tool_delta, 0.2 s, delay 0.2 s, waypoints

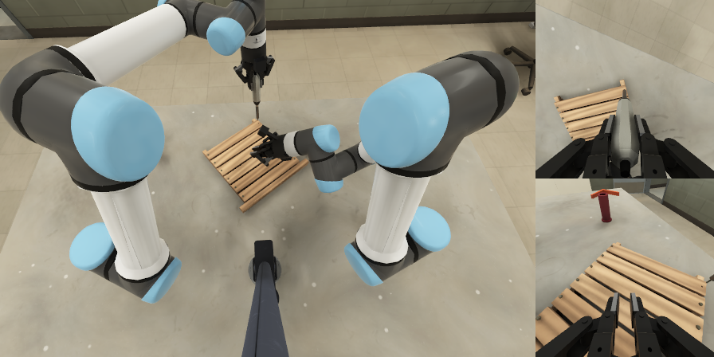R -36 746 482, -72 64 26, 33 0 94, 15. L -41 611 670, 1 100 0, 91 -1 42, 27. Camera 844, 0 89 45, 100 0 0

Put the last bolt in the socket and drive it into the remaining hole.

R500500500500501500500 L495500503500500500490
